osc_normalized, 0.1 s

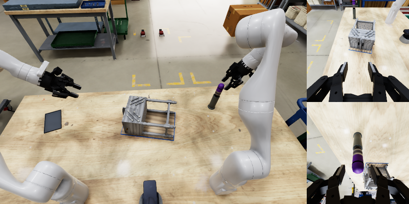R 516 -455 222, 6 39 -92, -99 17 0, 62. L 471 347 264, 0 -78 -62, -100 0 0, 50. Camera -84 -5 821, 63 -4 -77, -7 -100 0

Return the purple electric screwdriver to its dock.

[-0.004, -0.028, 0.079, 0.000, 0.000, 0.000, -0.45, 0.000, 0.000, 0.000, 0.000, 0.000, 0.000, -0.17]
